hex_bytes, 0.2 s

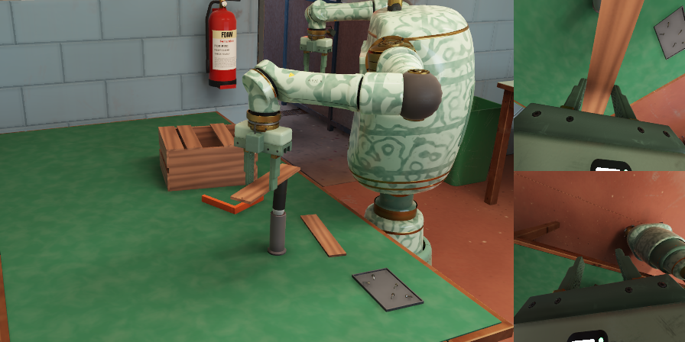R 225 464 2172, 0 100 0, 84 0 -55, 57. L 20 480 1138, -1 100 -1, 87 0 -49, 46. Base. Camera 741, 1 37 93, 100 -2 0

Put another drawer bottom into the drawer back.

8008008008008008007AE9D56DE7B98017FF75FA4E800800800
